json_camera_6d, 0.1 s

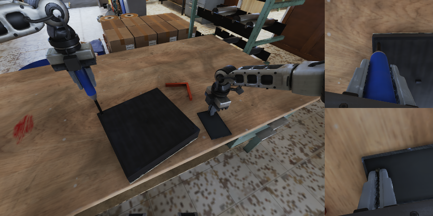R 232 20 652, 0 67 75, 30 71 -64, 4. L -256 -82 462, 0 67 74, 94 -26 24, 31. Base. Head -1 48. Camera 1274, 0 -67 -75
{"right": {"position": [0.232, 0.020, 0.652], "rotation": [0.955, -0.220, 0.197, 0.295, 0.712, -0.637], "gripper": 0.004}, "left": {"position": [-0.256, -0.082, 0.462], "rotation": [-0.350, -0.696, 0.626, 0.937, -0.258, 0.237], "gripper": 0.031}, "base": [0.000, 0.000, 0.000], "head": [-0.014, 0.842]}

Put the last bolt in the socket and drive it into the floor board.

{"right": {"position": [0.235, 0.020, 0.653], "rotation": [0.955, -0.221, 0.197, 0.296, 0.711, -0.638], "gripper": 0.007}, "left": {"position": [-0.256, -0.079, 0.467], "rotation": [-0.351, -0.697, 0.625, 0.936, -0.260, 0.236], "gripper": 0.000}, "base": [0.000, 0.000, 0.000], "head": [-0.015, 0.842]}
